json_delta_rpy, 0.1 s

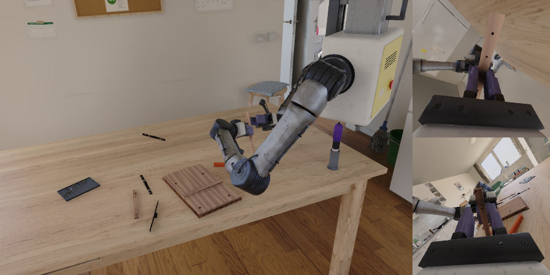R 414 3 187, 23 92 31, 87 -5 -49, 31. L 402 76 160, -22 -92 -33, 88 -4 -48, 15. Base. Camera -298 1193 763, 59 -69 -43, -77 -63 -4

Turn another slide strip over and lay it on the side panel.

{"right": {"position": {"x": 2.3, "y": -8.7, "z": 3.0}, "rotation": {"roll": -2.1, "pitch": 0.8, "yaw": -0.3}, "grip": 0.49}, "left": {"position": {"x": 0.0, "y": 9.1, "z": 0.4}, "rotation": {"roll": 0.7, "pitch": -0.4, "yaw": -0.5}, "grip": 0.00}}
